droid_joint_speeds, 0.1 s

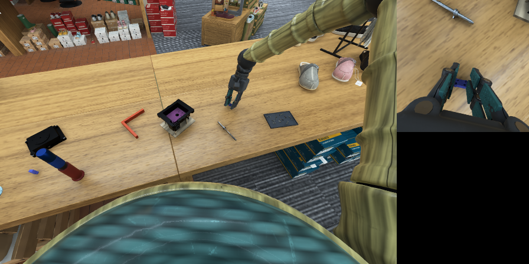R joints 119 16 24 87 -22 -53 -125, 777 -136 37, -25 18 -95, 59 81 0, 27. Torso joints 582. Base. Camera 124 3 661, 59 3 -81, 6 -100 0

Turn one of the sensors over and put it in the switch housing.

[0.37, -0.60, -0.46, 0.56, -0.53, 1.04, 1.13, 0.86, -0.002, 0.000, 0.000, 0.00]
